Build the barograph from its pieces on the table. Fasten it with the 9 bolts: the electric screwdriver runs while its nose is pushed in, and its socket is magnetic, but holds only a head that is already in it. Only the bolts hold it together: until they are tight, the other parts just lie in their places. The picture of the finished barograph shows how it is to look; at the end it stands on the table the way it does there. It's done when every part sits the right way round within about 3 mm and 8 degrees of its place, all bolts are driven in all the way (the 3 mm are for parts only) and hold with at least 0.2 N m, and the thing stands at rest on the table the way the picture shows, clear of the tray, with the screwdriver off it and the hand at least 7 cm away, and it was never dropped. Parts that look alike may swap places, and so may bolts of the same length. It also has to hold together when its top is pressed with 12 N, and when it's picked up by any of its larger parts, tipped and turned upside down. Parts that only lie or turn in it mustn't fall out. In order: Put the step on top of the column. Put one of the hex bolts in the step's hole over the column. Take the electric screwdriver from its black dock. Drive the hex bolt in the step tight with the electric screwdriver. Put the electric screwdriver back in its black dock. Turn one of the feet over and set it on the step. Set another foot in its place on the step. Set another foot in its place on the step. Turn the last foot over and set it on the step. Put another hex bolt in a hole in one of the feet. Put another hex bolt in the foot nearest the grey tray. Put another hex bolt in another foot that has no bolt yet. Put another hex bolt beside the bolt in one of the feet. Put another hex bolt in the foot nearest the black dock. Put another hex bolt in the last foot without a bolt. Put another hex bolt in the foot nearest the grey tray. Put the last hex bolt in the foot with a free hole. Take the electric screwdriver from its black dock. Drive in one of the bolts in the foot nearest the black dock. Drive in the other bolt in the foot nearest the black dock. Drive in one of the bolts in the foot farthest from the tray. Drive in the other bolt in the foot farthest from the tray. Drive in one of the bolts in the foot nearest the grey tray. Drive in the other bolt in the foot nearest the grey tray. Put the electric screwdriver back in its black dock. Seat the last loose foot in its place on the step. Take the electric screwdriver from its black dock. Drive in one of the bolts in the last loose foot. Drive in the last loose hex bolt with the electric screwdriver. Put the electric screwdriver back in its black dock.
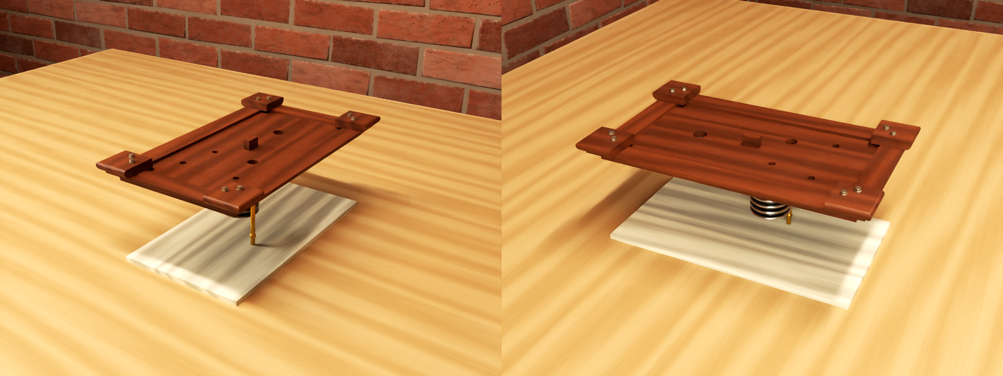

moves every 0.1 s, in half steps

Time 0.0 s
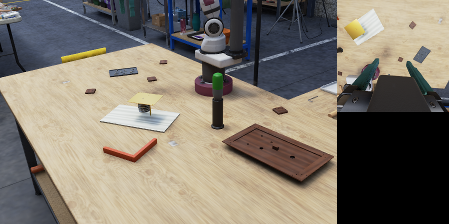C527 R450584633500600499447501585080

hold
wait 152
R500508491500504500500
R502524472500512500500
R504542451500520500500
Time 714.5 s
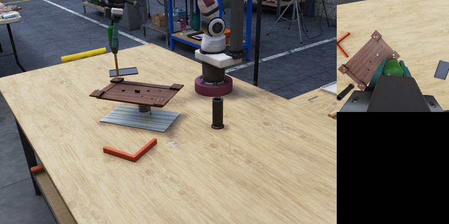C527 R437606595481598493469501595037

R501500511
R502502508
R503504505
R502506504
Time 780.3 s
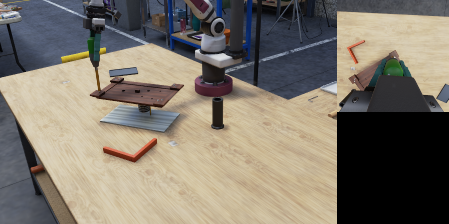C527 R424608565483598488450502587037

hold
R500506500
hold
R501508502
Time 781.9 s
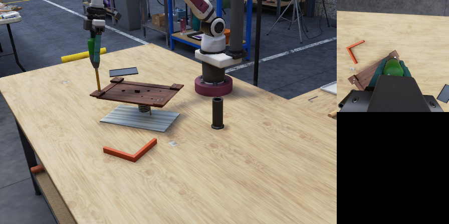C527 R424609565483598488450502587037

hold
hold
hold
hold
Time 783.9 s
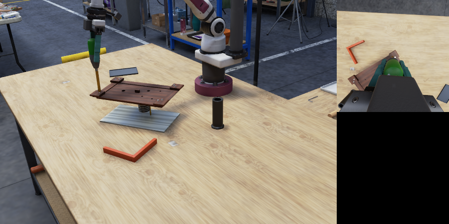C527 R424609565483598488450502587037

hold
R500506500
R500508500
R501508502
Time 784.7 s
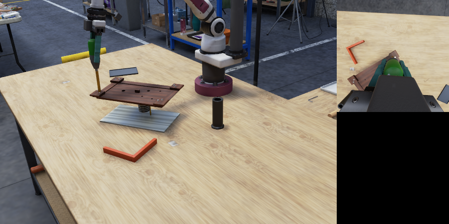C527 R424610565482598488450502587037

hold
hold
hold
hold
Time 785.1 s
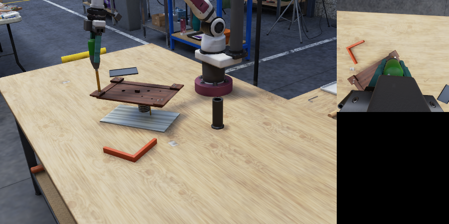C527 R424610565482598488450502587037

hold
R500508500
hold
hold
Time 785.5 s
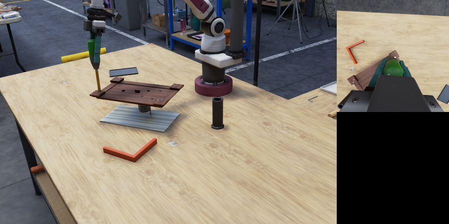C527 R424610565482598488450502587037

hold
R500508500
hold
R500506500
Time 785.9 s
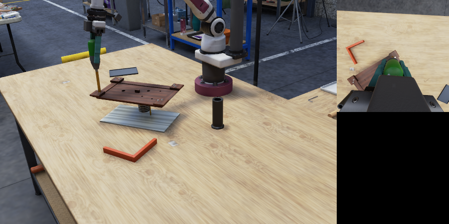C527 R424610565483598488450502587037

hold
R502506499
hold
hold
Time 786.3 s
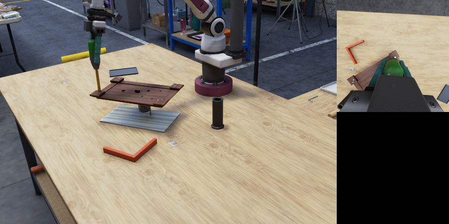C527 R424610565482598488450501587037

hold
hold
hold
R500506500
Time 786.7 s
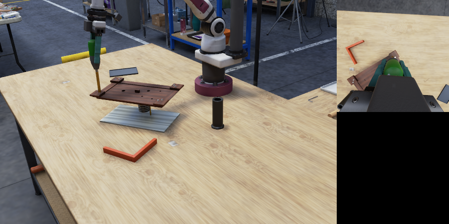C527 R424610565482598488450501587037

hold
hold
R501506502
hold
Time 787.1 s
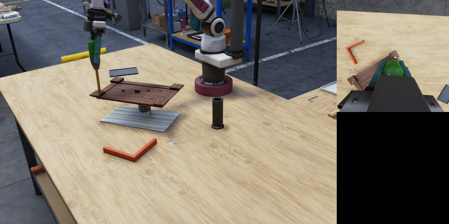C527 R424610565482598488450502587037

hold
R500506500
hold
R500508500
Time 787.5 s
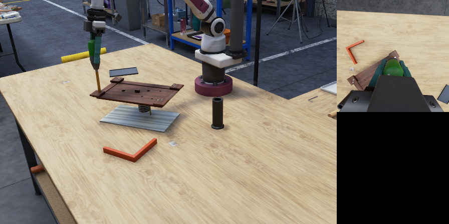C527 R424610565482598488450502587037

hold
R498506501
hold
hold
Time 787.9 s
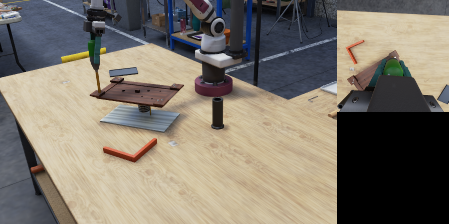C527 R424611565483598488450502587037

R500506500
hold
R500506500
hold
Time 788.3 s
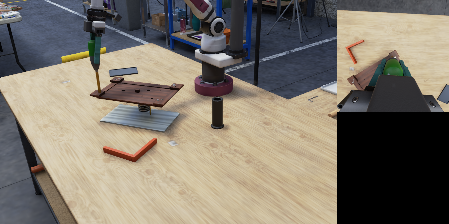C527 R424611565483598488450502587037

R500508500
hold
hold
hold
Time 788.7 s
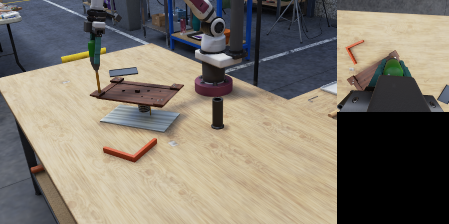C527 R424611565483598488450502587037

hold
hold
hold
hold
hold
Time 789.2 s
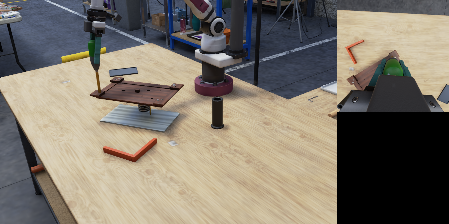C527 R424611565483598488450502587037

hold
hold
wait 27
R500504500
R500494500
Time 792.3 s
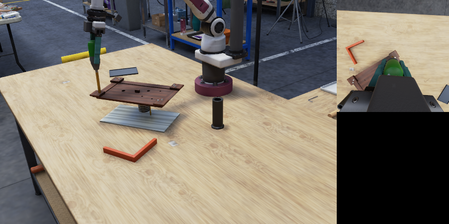C527 R424610565483598488450502587037

R498484501
R498478501
R501472502
R504482504502504499500
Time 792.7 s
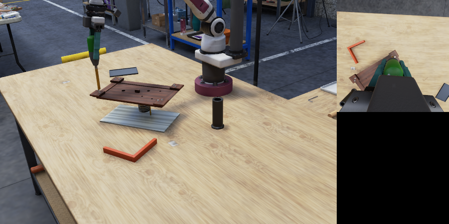C527 R424606565483598489451501587037

R505492511504506498500
R505496509
hold
hold
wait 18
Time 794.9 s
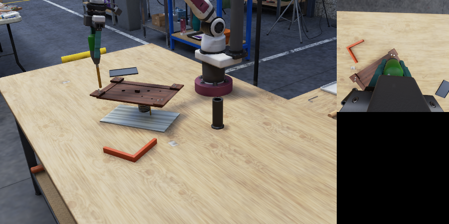C527 R425606566483598490453501588037

R496498502
R491500505
R489500505
R491502505
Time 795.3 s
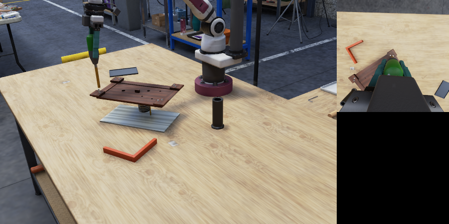C527 R423606567483598490453501588037

R493506504
R495506503
R498506501
R500506500
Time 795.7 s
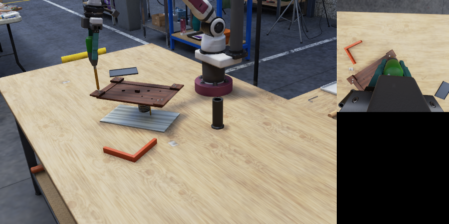C527 R422608568483598490453501588037

R502504499
R501504502
R500506500
R498508501
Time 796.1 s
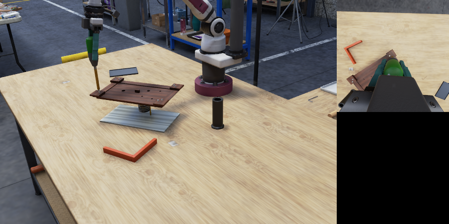C527 R422608568483598490453501588037

R500508500
hold
R500508500
R500510500
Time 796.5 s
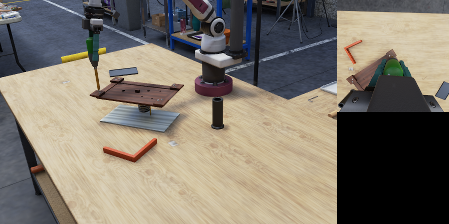C527 R422609568484598490453501588037

hold
R501510502
hold
R498508501
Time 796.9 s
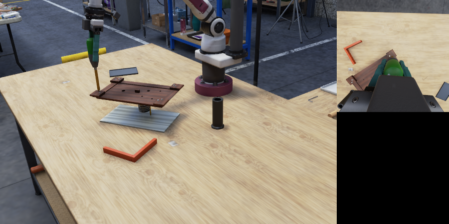C527 R422609568483598490453501588037

hold
R498508501
hold
hold
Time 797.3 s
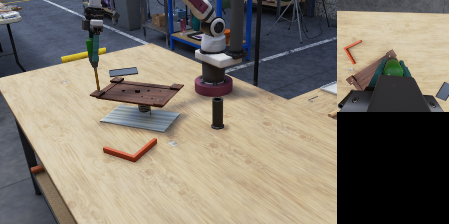C527 R422609568484598490453501588037

R501506502
hold
R501508502
hold
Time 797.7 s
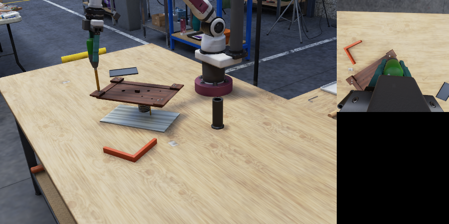C527 R422610568483598490453501588037

hold
R500508500
hold
hold
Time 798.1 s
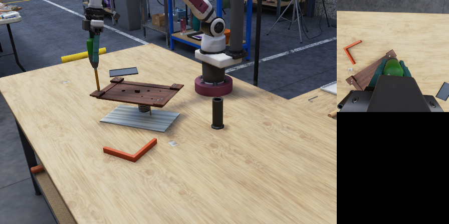C527 R422610568483598490453501588037

hold
hold
R500508500
hold
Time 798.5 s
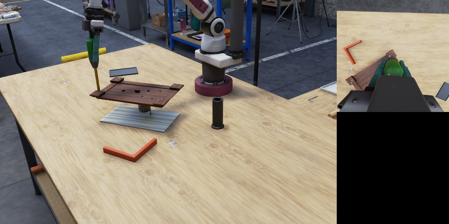C527 R422610568483598490453501588037

hold
hold
hold
hold
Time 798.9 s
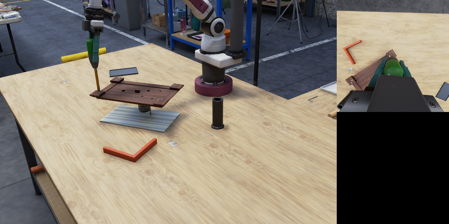C527 R422610568483598490453501588037

hold
hold
R500508500
hold
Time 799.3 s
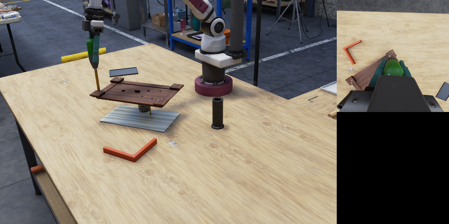C527 R422610568483598490453501588037

hold
hold
hold
hold
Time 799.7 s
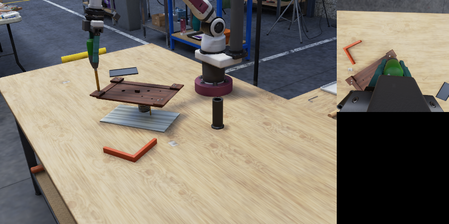C527 R422610568483598490453501588037

hold
R498508501
R499508503
hold
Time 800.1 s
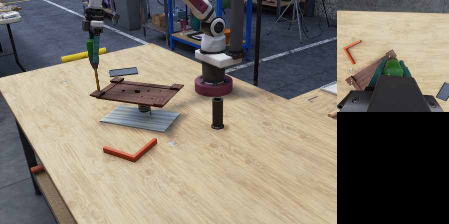C527 R422610568483598490453501588037

R501508502
hold
hold
hold
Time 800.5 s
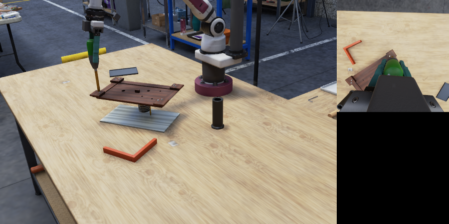C527 R422610568483598490453501588037

hold
hold
R501508502
hold
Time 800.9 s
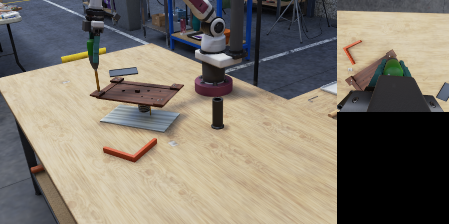C527 R422611568483598490453501588037

hold
R499508503
hold
hold
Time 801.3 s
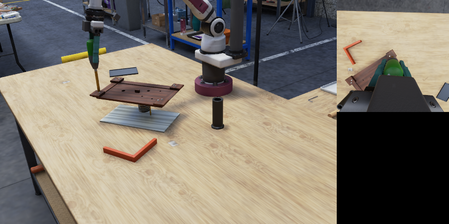C527 R422611568483598489453501588037

R501506502502502499500
hold
hold
hold
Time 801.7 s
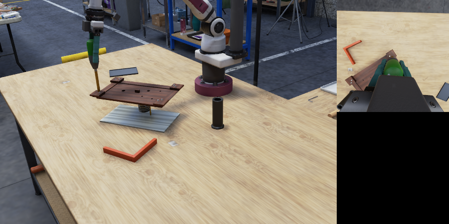C527 R422611568483598490453501588037

hold
hold
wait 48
R500504500
R500494500
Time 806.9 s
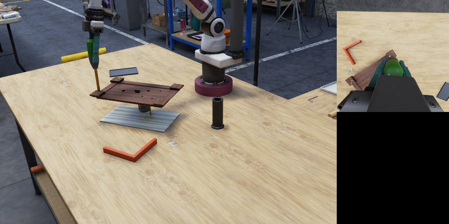C527 R422610568483598490453501588037

R503484501
R501476502
R504472500502498499500
R514478497500496500500
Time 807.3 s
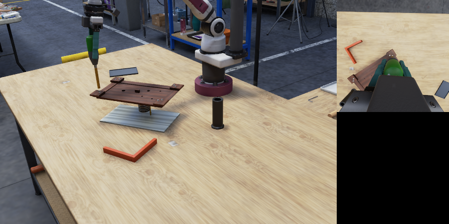C527 R423607568484598490453501588037

R534482492500490500500
R563492486500484500500
R584502480500478500500
R595504474501476497500
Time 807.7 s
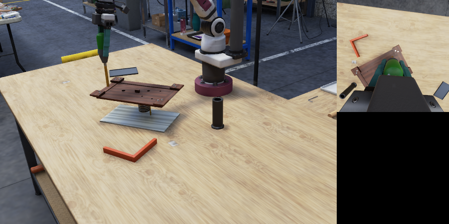C527 R435605565484598488443500582037

R596504474501474497500
R597502475501474497500
R597498480501474497500
R598500482501474497500
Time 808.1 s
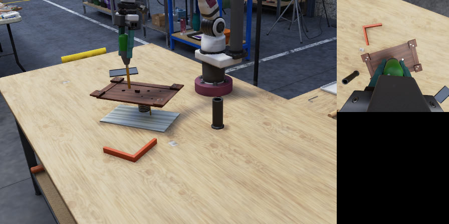C527 R453606560486598487430500572037

R601502482499474498500
R599504479499474498500
R599504474501474497500
R600502472500474496500
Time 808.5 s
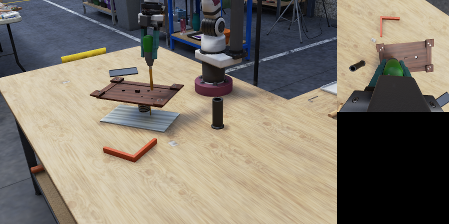C527 R474607555488598484418500557037

R598500473500476496500
R598500473501476497500
R598502473499474498500
R598504477499474498500
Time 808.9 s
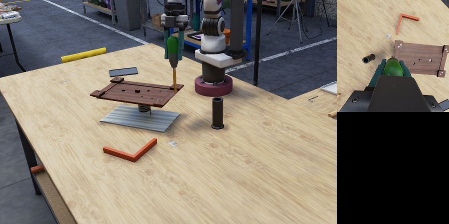C527 R498607549492598483408500539037

R601504482499474498500
R602506484501474497500
R597508484500474496500
R589510486500474496500
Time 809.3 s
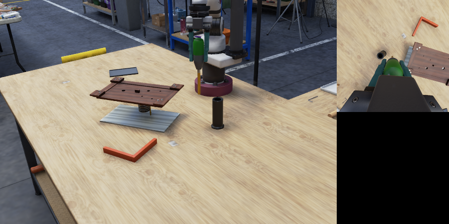C527 R520609545496598482402500520037

R577510488499478498500
R556510492499484498500
R535510494501490497500
R516506496
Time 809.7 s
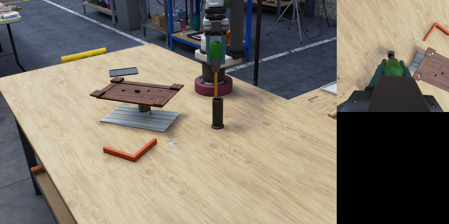C527 R532612543499598482400500508037

hold
hold
hold
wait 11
R500506500
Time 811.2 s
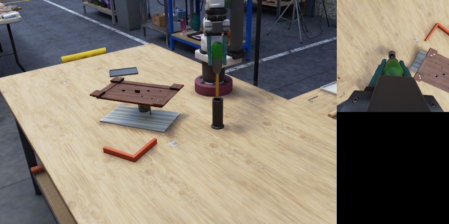C527 R533612543499598482400501507037

R501522502
R501540502
R502558499
R501566497
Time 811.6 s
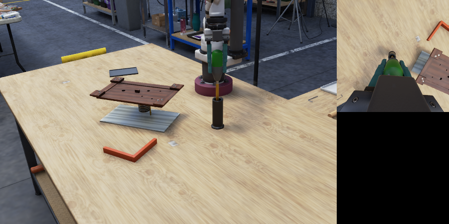C527 R533621543499598482400501508037

R502564499
R500554500
R500538500
R500524500
